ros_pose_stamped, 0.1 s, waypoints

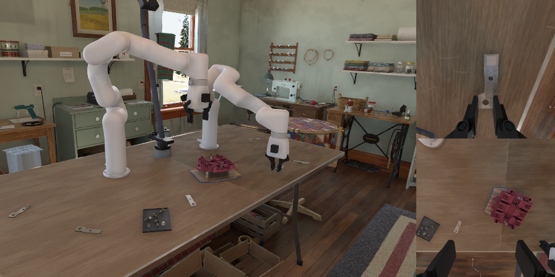R 379 -97 1058, 0 0 -100, 0 100 0, 89. L 607 235 813, 2 0 -100, 99 16 2, 23. Camera 1310 -1024 1345, -66 70 -28, 72 69 3
right_pose: {position: {x: 0.3793, y: -0.0968, z: 1.0576}, orientation: {x: -0.001, y: 1.000, z: -0.002, w: 0.000}}
right_gripper: {position: 0.0890}
left_pose: {position: {x: 0.6073, y: 0.2351, z: 0.8130}, orientation: {x: 0.647, y: 0.762, z: 0.004, w: 0.007}}
left_gripper: {position: 0.0232}

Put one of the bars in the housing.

right_pose: {position: {x: 0.3793, y: -0.0969, z: 1.0577}, orientation: {x: -0.001, y: 1.000, z: -0.002, w: 0.000}}
left_pose: {position: {x: 0.5964, y: 0.2243, z: 0.8412}, orientation: {x: 0.817, y: 0.577, z: 0.010, w: 0.016}}
left_gripper: {position: 0.0093}
